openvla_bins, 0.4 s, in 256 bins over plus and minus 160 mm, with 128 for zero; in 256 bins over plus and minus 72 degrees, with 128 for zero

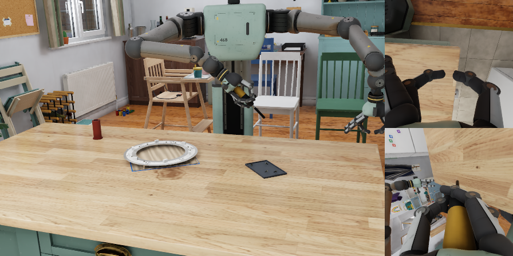R 255 -126 1847, 75 65 -9, -55 70 45, 21, tips 0 -3 143, 23 -7 141, 0 36 147, -23 -10 140. L 758 24 1810, 7 92 38, 94 7 -34, 13, tips 0 16 128, 23 -103 129, 0 -14 130, -23 -102 129. Base. Camera 622, -4 -96 -28

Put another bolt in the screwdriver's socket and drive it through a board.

128 128 128 128 128 128 12 128 128 128 128 128 128 128 128 128 128 128 128 128 128 128 128 128 128 26 128 128 128 128 128 128 128 128 128 128 128 128 130 144 104
